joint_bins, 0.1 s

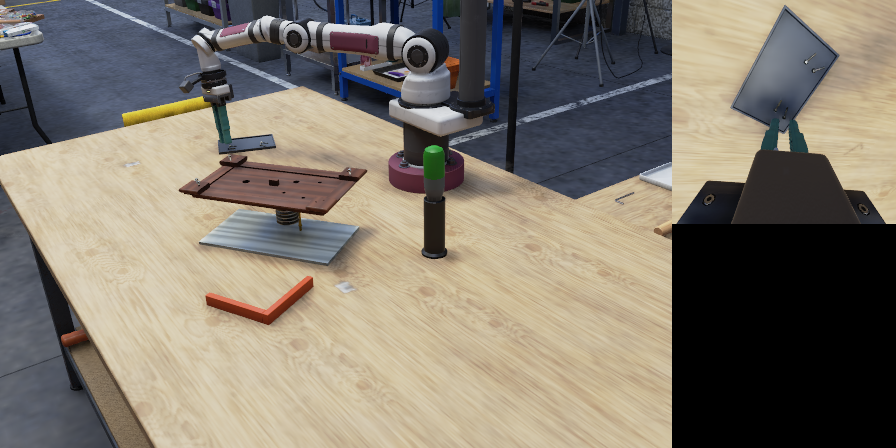R joints 61 81 22 -28 102 81, 283 -470 35, -1 15 -99, -9 98 15, 14. Camera 957 1205 667, -45 -77 -45, -84 53 -6

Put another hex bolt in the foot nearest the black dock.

128 127 131 129 126 129 44
